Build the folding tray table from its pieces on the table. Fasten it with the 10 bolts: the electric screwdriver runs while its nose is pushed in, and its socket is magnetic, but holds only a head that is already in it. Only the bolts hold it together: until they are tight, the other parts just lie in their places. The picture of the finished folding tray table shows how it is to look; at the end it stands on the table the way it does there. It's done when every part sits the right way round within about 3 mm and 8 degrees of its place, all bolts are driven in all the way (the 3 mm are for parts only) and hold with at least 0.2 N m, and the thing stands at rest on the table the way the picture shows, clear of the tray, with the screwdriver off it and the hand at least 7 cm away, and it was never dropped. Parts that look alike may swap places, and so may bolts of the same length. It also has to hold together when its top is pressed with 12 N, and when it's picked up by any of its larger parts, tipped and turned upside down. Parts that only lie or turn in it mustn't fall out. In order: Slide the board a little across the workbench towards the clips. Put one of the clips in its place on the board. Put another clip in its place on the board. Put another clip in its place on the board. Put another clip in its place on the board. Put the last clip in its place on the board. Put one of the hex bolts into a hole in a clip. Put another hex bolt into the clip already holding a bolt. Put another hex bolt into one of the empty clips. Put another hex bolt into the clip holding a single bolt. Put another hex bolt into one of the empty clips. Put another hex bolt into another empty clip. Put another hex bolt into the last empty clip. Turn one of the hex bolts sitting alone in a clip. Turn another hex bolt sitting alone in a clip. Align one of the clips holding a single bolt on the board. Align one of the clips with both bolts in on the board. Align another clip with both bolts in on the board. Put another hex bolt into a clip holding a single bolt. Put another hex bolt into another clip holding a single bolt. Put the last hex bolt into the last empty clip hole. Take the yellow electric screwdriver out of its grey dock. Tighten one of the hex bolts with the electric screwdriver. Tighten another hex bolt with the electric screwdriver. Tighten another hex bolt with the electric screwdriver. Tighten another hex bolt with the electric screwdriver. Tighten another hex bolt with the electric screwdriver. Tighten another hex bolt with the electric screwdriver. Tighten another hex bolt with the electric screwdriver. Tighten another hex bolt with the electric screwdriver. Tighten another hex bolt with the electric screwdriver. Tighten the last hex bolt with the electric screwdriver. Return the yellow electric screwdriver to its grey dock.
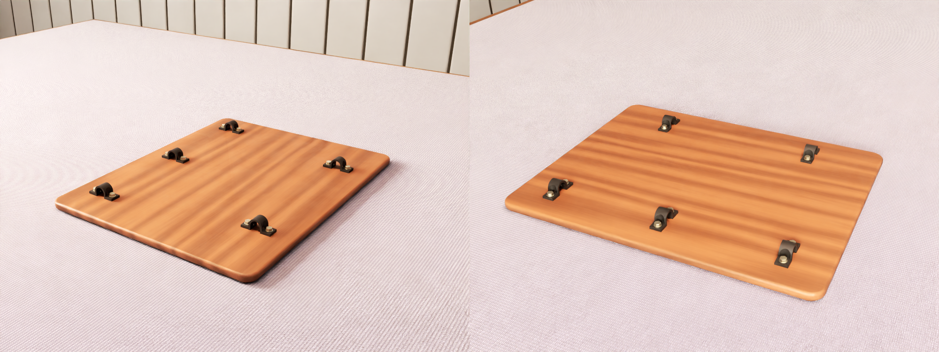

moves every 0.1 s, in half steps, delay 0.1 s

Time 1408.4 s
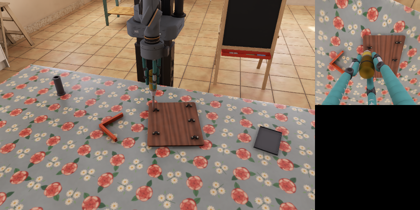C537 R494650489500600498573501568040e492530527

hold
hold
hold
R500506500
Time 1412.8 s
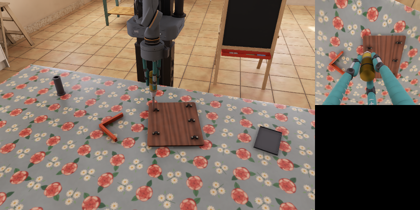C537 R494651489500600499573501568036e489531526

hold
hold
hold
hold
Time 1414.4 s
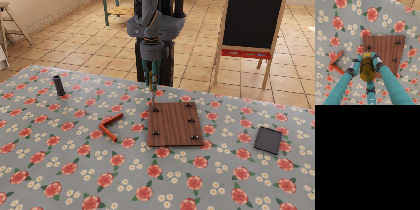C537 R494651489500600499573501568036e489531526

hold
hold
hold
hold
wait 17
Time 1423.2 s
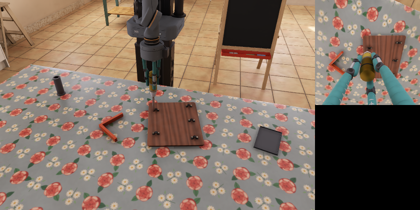C537 R494651489500600498573501568036e489531526

R484498491505500491500
R476500488509500486500
R474502488509500484500
R475502486509500484500
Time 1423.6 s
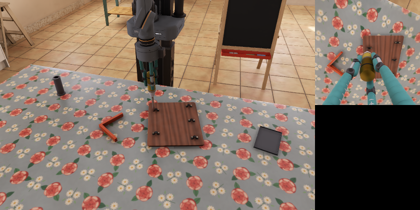C537 R491651487509600504573491568036e481533522

R475504486509500486500
R473504485509500486500
R471506487507502483500
R471506487507502483500
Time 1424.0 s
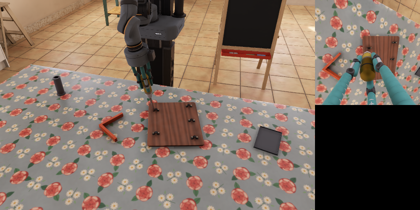C537 R486652484522597512570476567036e471540516

R473506485509500486500
R478508485508500488500
R479510487506500487500
R478508489506500489500
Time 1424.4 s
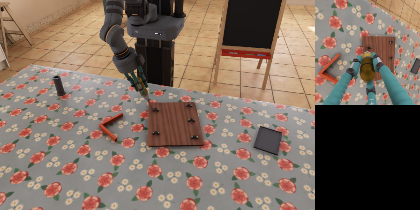C537 R480653481534592519567462564036e461548511

R482506492505500491500
R489500494502500494500
R495494496501500498500
R501484498
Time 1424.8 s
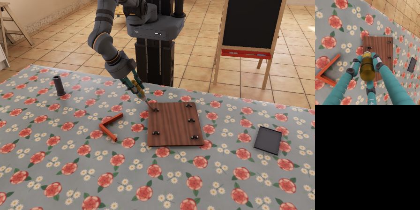C537 R477654479540589522564455563036e457553509

R504478501499500502500
R517470507495500509500
R532464512490500518500
R555466517487500529500
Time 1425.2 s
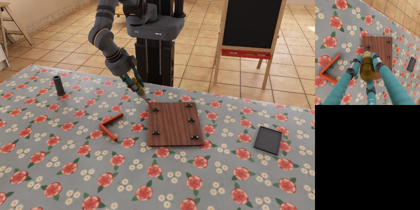C537 R479650480536591519566460564036e463545513

R573474521482500536500
R578482520482500538500
R571488520485498535500
R554490515490498526500
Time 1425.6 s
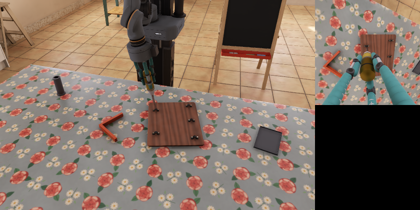C537 R496645485508600504573492568036e485531525

R471502491506502487500
R450506486510502476500
hold
hold
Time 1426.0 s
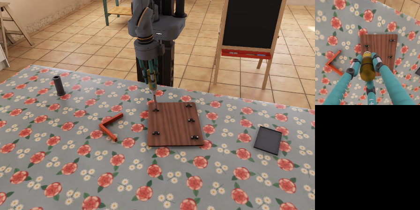C537 R491646483515599507572485567036e480533523

hold
R504496501
hold
hold
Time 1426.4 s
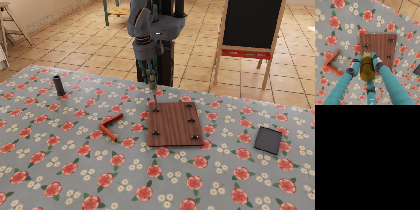C537 R492645483513599506573486567036e480533523

hold
hold
R504496501499500504500
R510494503498500506500
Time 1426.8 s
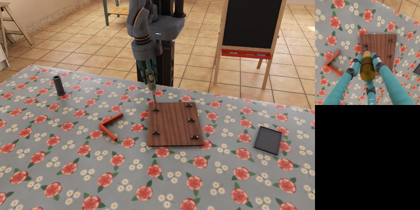C537 R492645484513599506573486567036e481533523

R522490509494500511500
R530488512493500517500
R529488509495500517500
R522490505496498511500
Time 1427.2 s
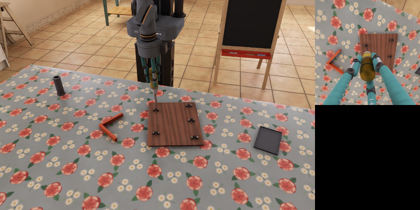C537 R498643485502600501574497568036e489530527

R510494501498498506500
hold
hold
hold
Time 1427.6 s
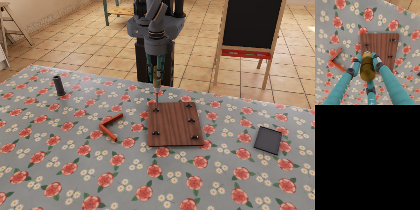C537 R499643485500600501573500568036e491529528

hold
hold
hold
hold
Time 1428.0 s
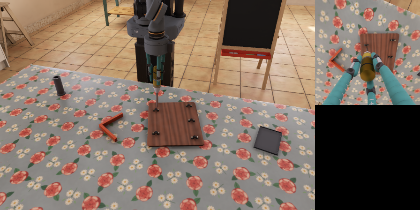C537 R499643485500600501573500568036e491529528

hold
hold
hold
hold
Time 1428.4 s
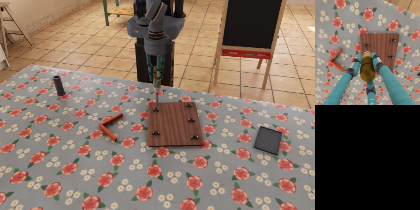C537 R499643485500600501573500568036e491529528

hold
hold
hold
hold
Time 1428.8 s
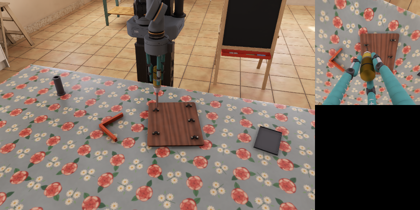C537 R499643485500600501573500568036e491529528

hold
hold
hold
hold
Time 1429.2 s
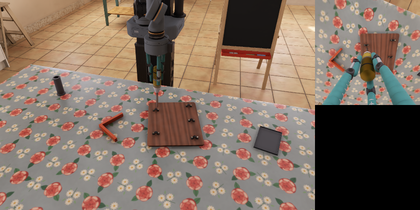C537 R499643485500600501573500568036e491529528

hold
hold
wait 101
R501500503
R504508508
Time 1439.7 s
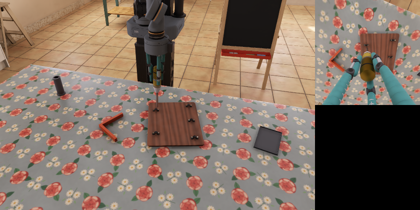C537 R499643485500600500573500568036e491529528

R505522516498500499500
R506526521e497504497
R503518516
hold
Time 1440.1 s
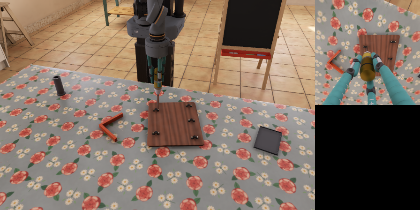C537 R500648489500600499573500568036e491530527

hold
R502496501
hold
hold
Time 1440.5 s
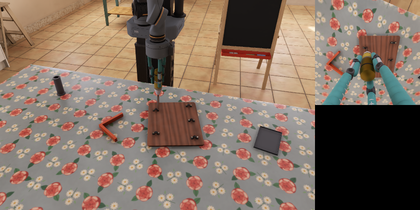C537 R500648489500600500573500568036e491530527

hold
hold
hold
hold
hold
hold
hold
R500498500
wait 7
R500500500
hold
hold
R499500502
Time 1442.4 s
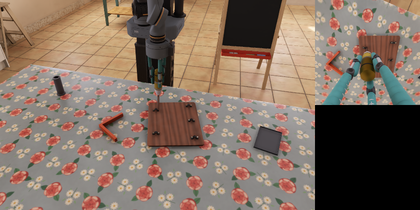C537 R500649489500600500573500568036e491530527

hold
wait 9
R500498500
R500500500
R500504500
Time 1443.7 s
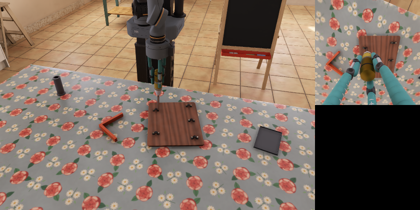C537 R500649489500600500573500568036e491530527

R500506500
hold
R500506500
hold
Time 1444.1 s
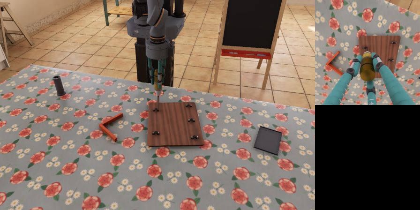C537 R500650489500600500573500568036e491531526

R500506500
hold
R500504500
R500506500
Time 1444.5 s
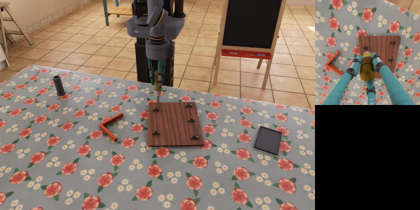C537 R500650489500600500573500568036e492531526

hold
hold
R499506502
hold
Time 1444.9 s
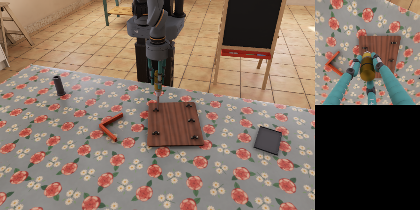C537 R500650489500600499573500568036e492531526

R497506501501500498500
hold
hold
R502506501500500500500
